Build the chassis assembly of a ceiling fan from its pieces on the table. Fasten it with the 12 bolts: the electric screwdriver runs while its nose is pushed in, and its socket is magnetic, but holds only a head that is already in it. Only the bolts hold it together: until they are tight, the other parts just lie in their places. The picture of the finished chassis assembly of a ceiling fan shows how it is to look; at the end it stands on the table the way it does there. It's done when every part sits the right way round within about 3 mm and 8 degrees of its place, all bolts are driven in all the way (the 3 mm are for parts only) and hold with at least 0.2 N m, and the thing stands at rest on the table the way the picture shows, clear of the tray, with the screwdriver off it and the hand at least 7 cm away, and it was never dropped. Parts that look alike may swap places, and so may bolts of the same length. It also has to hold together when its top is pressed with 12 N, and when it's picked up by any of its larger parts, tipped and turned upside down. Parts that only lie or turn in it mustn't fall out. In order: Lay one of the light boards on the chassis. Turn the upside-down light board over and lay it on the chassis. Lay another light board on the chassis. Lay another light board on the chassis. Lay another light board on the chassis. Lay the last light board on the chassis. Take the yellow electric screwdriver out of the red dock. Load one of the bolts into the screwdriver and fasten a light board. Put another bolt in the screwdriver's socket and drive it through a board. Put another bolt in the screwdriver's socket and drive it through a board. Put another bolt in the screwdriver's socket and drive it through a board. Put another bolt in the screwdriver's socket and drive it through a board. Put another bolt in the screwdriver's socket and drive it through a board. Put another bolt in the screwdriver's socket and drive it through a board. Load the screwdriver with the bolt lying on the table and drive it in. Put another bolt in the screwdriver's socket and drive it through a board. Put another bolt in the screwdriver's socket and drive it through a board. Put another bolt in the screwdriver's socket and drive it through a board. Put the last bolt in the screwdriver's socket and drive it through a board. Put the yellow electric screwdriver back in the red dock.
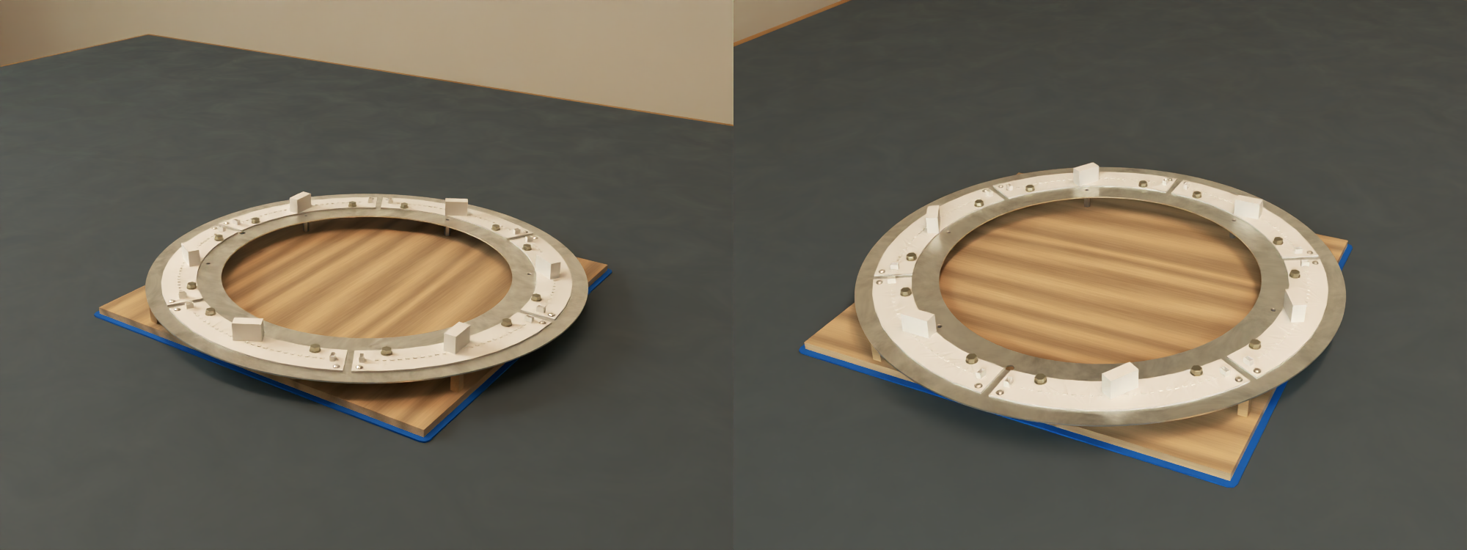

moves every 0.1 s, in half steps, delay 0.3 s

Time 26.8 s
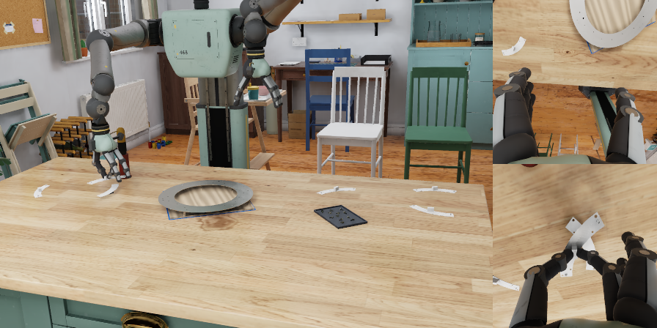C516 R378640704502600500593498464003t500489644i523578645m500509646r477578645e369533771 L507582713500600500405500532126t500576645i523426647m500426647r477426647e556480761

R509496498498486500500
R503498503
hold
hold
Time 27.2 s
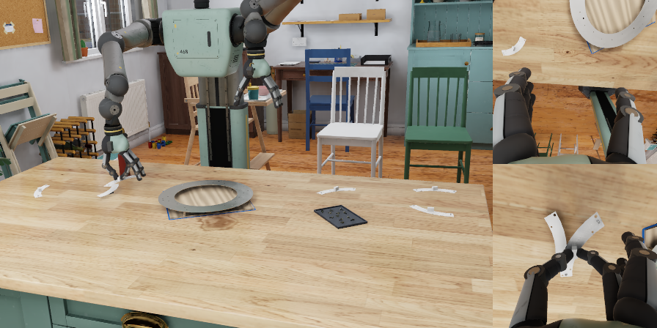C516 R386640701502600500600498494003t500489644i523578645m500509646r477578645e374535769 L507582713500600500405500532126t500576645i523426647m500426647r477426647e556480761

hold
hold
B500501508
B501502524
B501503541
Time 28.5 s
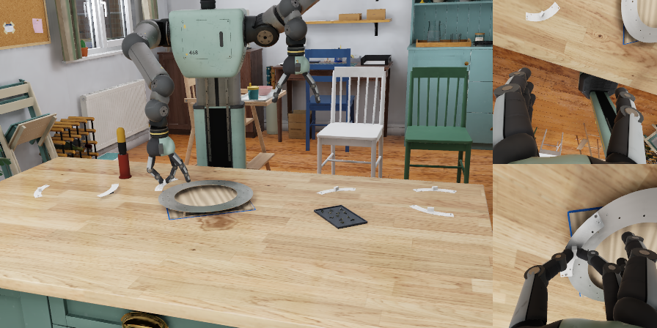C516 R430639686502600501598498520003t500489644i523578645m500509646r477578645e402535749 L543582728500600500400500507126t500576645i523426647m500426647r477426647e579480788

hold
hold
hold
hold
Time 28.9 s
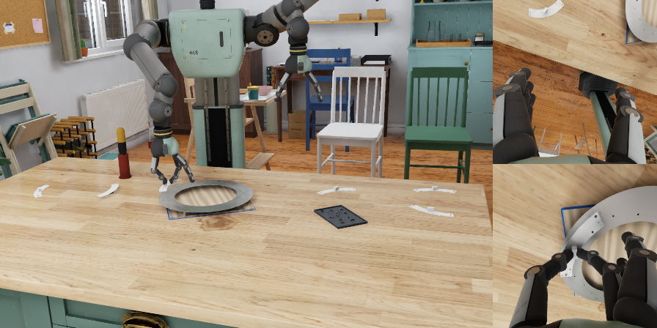C516 R430640686502600501598498520003t500489644i523578645m500509646r477578645e402535749 L543582728500600500400500507126t500576645i523426647m500426647r477426647e579480788

hold
hold
hold
hold
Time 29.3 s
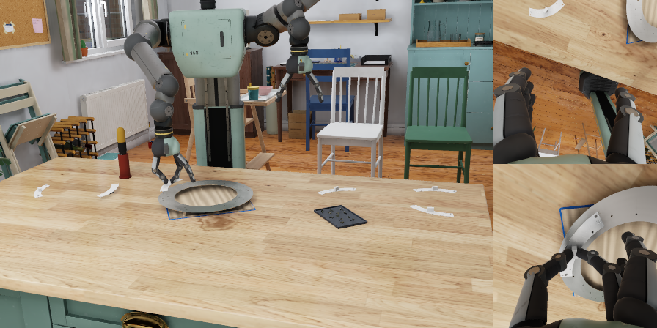C516 R430640686502600501598498520003t500489644i523578645m500509646r477578645e402535749 L543582728500600500400500507126t500576645i523426647m500426647r477426647e579480788

hold
hold
hold
hold
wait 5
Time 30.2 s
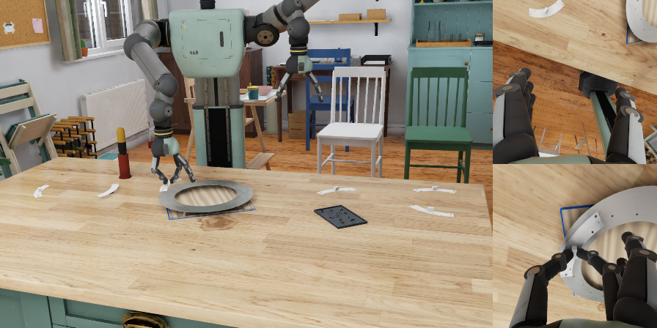C516 R430640686502600501598498520003t500489644i523578645m500509646r477578645e402535749 L543582728500600500400500507126t500576645i523426647m500426647r477426647e579480788

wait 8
Rt500508496
hold
hold
Rm500488495
Rt500508497
hold
hold
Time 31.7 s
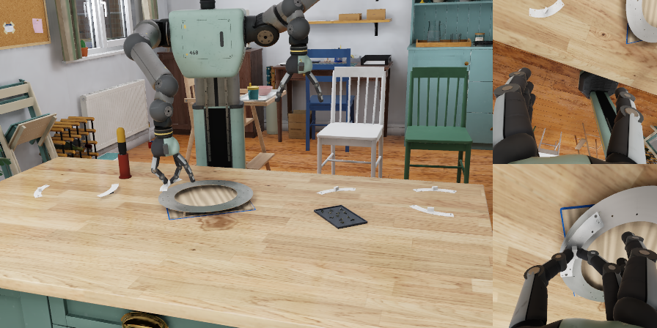C516 R430640686502600501598498520003t500489644i523578645m500510646r477578645e402535749 L543582728500600500400500507126t500576645i523426647m500426647r477426647e579480788

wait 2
R499500504
R500504502499500498500
R500512500499498496500
R500518498499498496500
R502520499497498495500
R500516500
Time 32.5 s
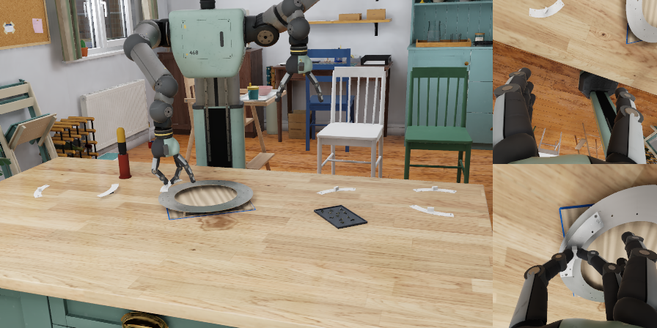C516 R431642685504600501598496521003t500489644i523578645m500510646r477578645e402536749 L543582728500600500400500507126t500576645i523426647m500426647r477426647e579480788

R498512501
hold
R499502504
hold
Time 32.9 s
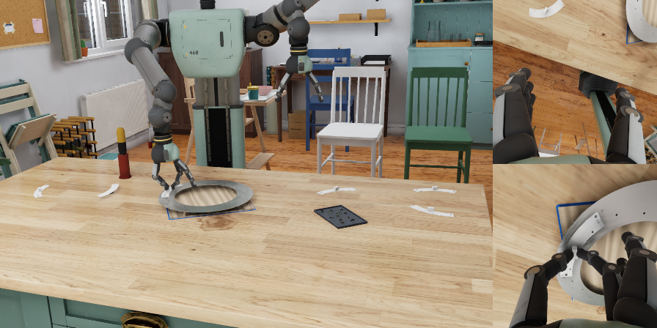C516 R431645685506600499597495522003t500489644i523578645m500510646r477578645e403540750 L543582728500600500400500507126t500576645i523426647m500426647r477426647e579480788

hold
R495498505
R495498503
R496498501
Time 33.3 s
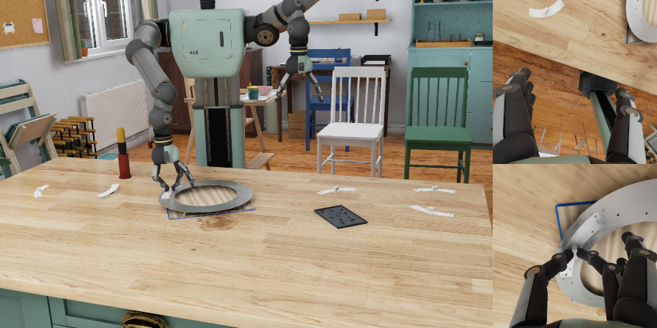C516 R431646685506600499597495522003t500489644i523578645m500510646r477578645e403540750 L543582728500600500400500507126t500576645i523426647m500426647r477426647e579480788

R500500500
R502500500
R503500505
R500500508
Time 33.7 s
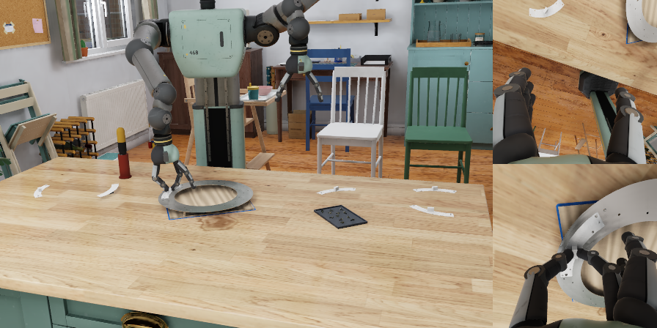C516 R431646684506600499597494522003t500489644i523578645m500510646r477578645e403540750 L543582728500600500400500507126t500576645i523426647m500426647r477426647e579480788

R498500508
R497500505
R495500505
R497500503
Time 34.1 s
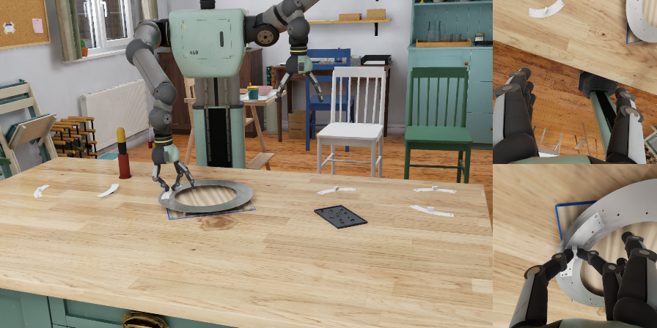C516 R431646685506600499597495522003t500489644i523578645m500510646r477578645e403540750 L543582728500600500400500507126t500576645i523426647m500426647r477426647e579480788

hold
hold
hold
hold
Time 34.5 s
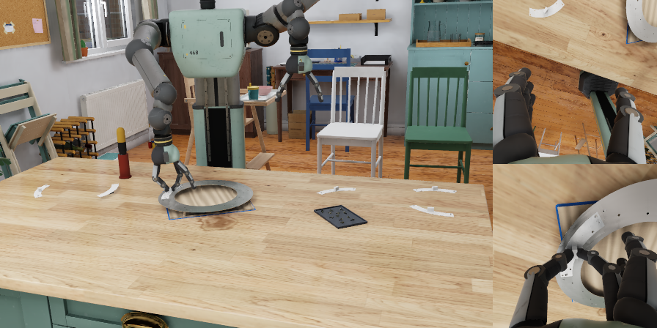C516 R431646685506600499597495522004t500489644i523578645m500511647r477578645e403540750 L543582728500600500400500507126t500576645i523426647m500426647r477426647e579480788

hold
hold
hold
hold
hold
hold
hold
Rt500507497
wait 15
Rt500505498m500492497
Rt500501499m500498499
Rt500499500m500501500
hold
Rt500499500m500501500
Rt500498500
Rt500495500m500503500
Rt500491500i500510495m500507499r500510495
Rt500490501i500516491m500506500r500516491
Rt500491501i500517490m500504500r500517490
R499498504t500493501i500515490r500515490
R499494504i500510492r500510492
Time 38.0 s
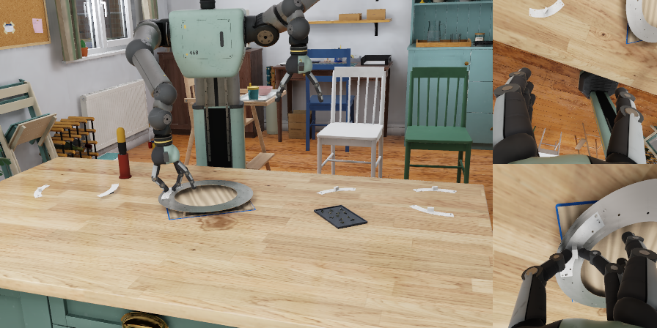C516 R431646685506600499597495522017t500482644i523585641m500517646r477585641e403540750 L543582728500600500400500507126t500576645i523426647m500426647r477426647e579480788

R499486504t500500501i500507495r500507495
R503476505t500503500
R512472509i500503497r500503497
R530476512
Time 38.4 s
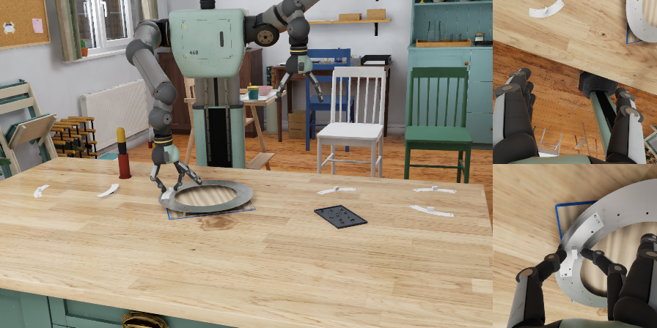C516 R431645685506600499597495522024t500477645i523600632m500518647r477600632e403540750 L543582728500600500400500507126t500576645i523426647m500426647r477426647e579480788

R548482514
R560488515
R558492517t500501500
R544494515
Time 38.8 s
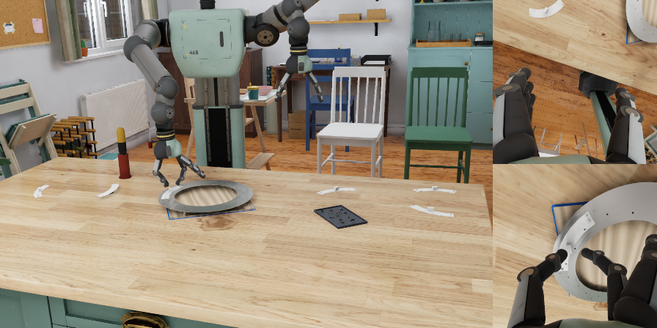C516 R436641686506600499597494522021t500479645i523602629m500518647r477602629e404536749 L543582728500600500400500507126t500576645i523426647m500426647r477426647e579480788

R526496511
R509498506
R501498504
hold
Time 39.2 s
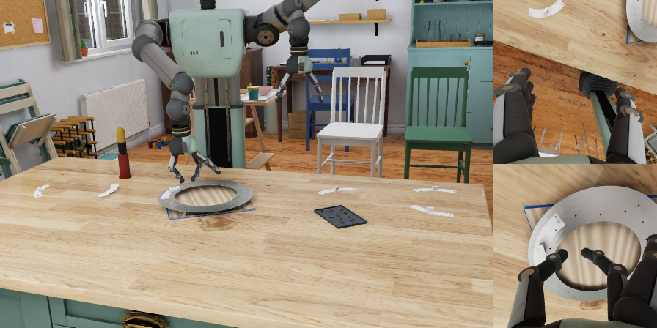C516 R447639688506600499597495522020t500480645i523602629m500518647r477602629e410537750 L544582728500600500400500507126t500576645i523426647m500426647r477426647e579480788

hold
hold
hold
hold
hold
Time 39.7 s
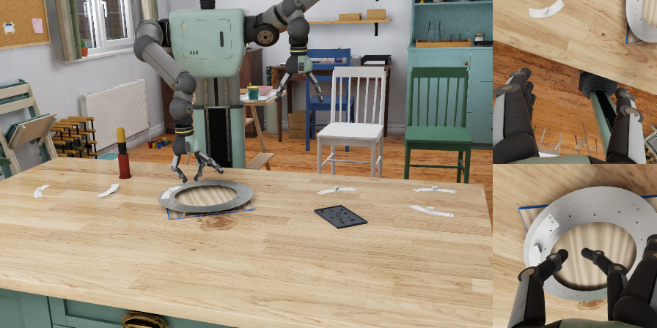C516 R448639688506600499597495522020t500480645i523602629m500518647r477602629e410537750 L543582728500600500400500507126t500576645i523426647m500426647r477426647e579480788

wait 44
R493498504
R483498504500504500500
R464498503500508498500t500499500m500501500
R445498505499514496500
R426498506499518496500m500502500
R410498506499522496500t500499500
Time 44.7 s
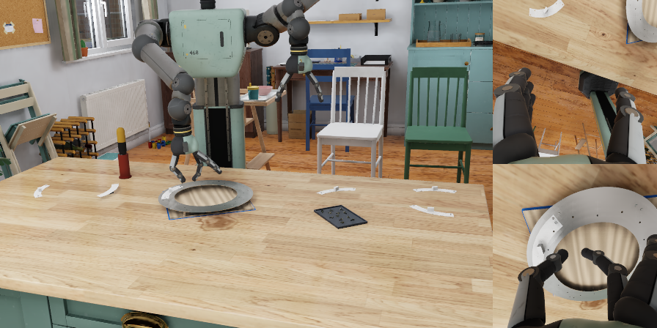C516 R445639689506600499598494519020t500480645i523602629m500518647r477602629e406536749 L544582728500600500400500507126t500576645i523426647m500426647r477426647e579480788

R403498507499526496500t500498500m500502500e416492508
R402498506501526496500
R402498506501524496500t500498500m500502500
R401500508500524494500m500501500
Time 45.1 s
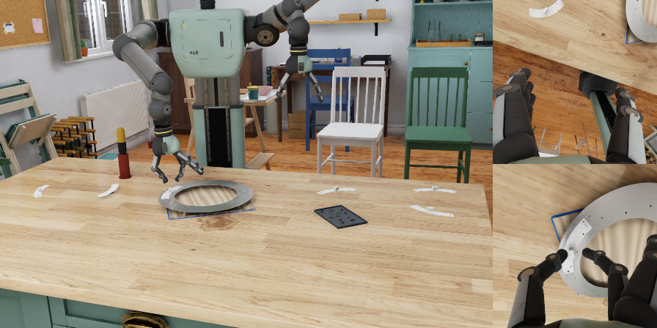C516 R424639689509600497600491500024t500479645i523602629m500520647r477602629e387534750 L543582728500600500400500507126t500576645i523426647m500426647r477426647e579480788

R399498508500526494500t500498500m500502500
R401498508501526494500m500501500
R399498508501526496500t500498500m500502500
R400498506501524494500e450500525
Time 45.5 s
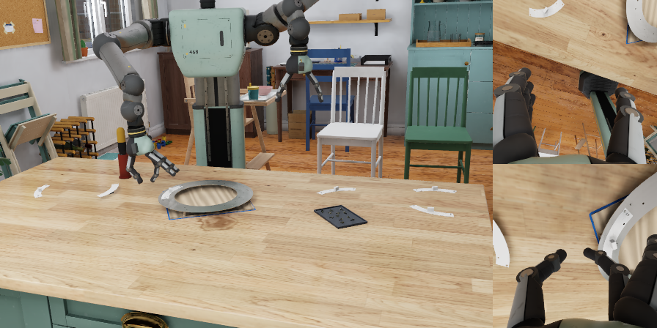C516 R403639690512599495597487482027t500477645i523602629m500522647r477602629e369534755 L543582728500600500400500507126t500576645i523426647m500426647r477426647e579480788

R408498506501522494500
R421498503501520496500t500499500m500501500
R439498503500516498500
R460500504500510498500
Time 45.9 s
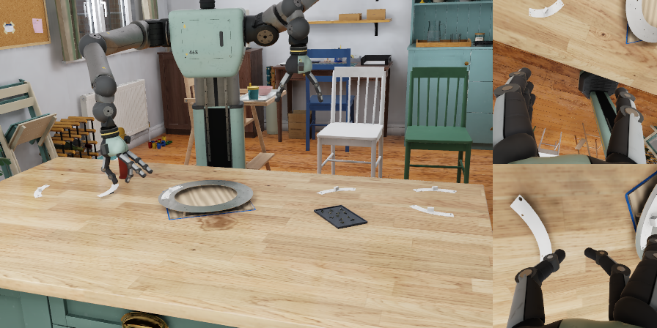C516 R385639691515599494593484466030t500475645i523602629m500523647r477602629e357534761 L543582728500600500400500507126t500576645i523426647m500426647r477426647e579480788

R478498505500506498500
hold
hold
hold
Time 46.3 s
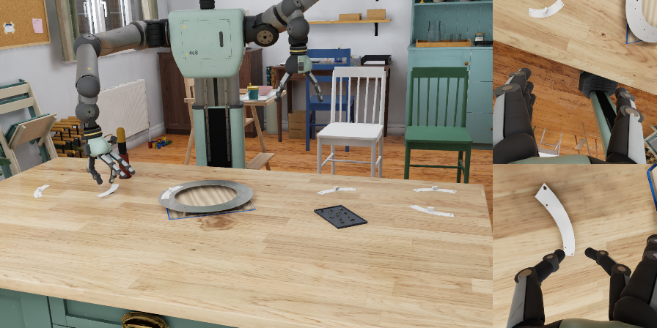C516 R375639691516598493589482458031t500475645i523602629m500524647r477602629e353535763 L543582728500600500400500507126t500576645i523426647m500426647r477426647e579480788

hold
R500498502
hold
hold
hold
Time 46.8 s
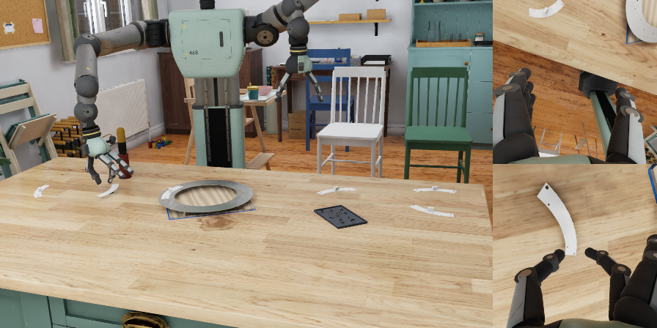C516 R375639691516598493589483458031t500475645i523602629m500524647r477602629e353535763 L543582728500600500400500507126t500576645i523426647m500426647r477426647e579480788

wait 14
R501502502
R501508504
R500518506
R500528508
R502532509
R501530504498500501500
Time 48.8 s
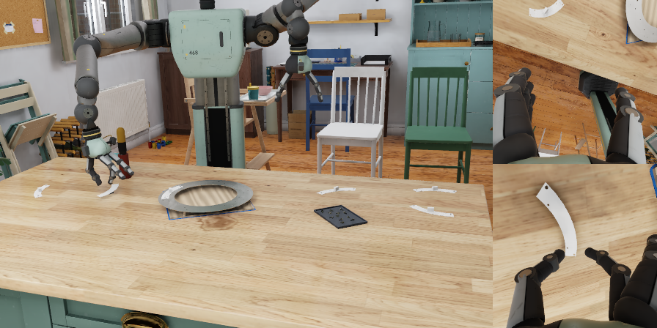C516 R375642692516598493589483458031t500475645i523602629m500524647r477602629e353536763 L543582728500600500400500507126t500576645i523426647m500426647r477426647e579480788

R499526504
R499520504
R501512502
R501508502
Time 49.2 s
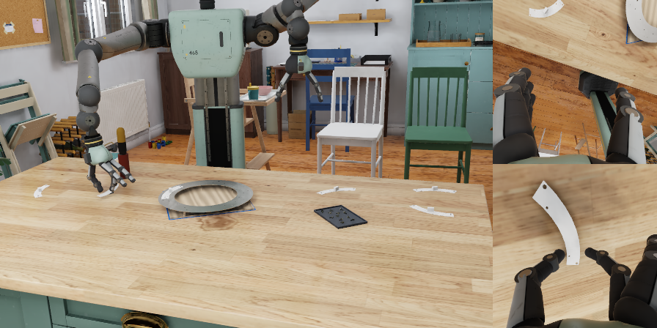C516 R375649692515599493589483458031t500475645i523602629m500524647r477602629e354540763 L543582728500600500400500507126t500576645i523426647m500426647r477426647e579480788

hold
R500504502
Rt500501500m500498500
Rt500504500m500495500
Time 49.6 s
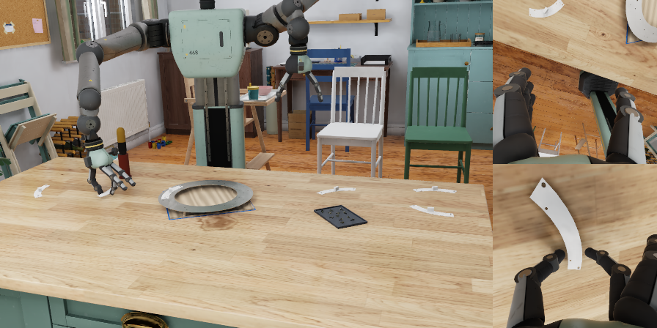C516 R375650692515599492589483458031t500475645i523602629m500524647r477602629e355542763 L543582729500600500400500507126t500576645i523426647m500426647r477426647e579480788

Rm500495500
R501502502m500495500
Rt500504501m500495500
Rm500494500
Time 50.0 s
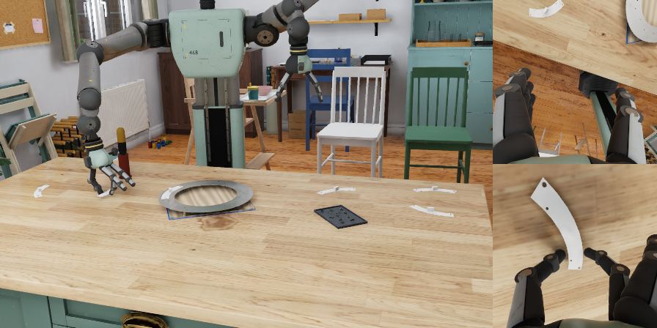C516 R375650692515599493589483458024t500478644i523602629m500520647r477602629e355542763 L543582728500600500400500507126t500576645i523426647m500426647r477426647e579480788

Rt500499501m500494500
Rt500498500m500494500
Rm500494500
Rm500494500
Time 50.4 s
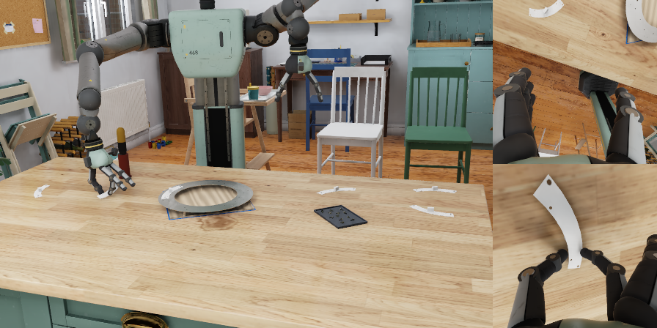C516 R375650692515599493589483458016t500480645i523602629m500514647r477602629e355542763 L543582728500600500400500507126t500576645i523426647m500426647r477426647e579480788

Rt500501500m500498499
Rt500505499i500498502m500494497r500498502
Rt500508498i500494505m500490495r500494505
Rt500509497m500487494
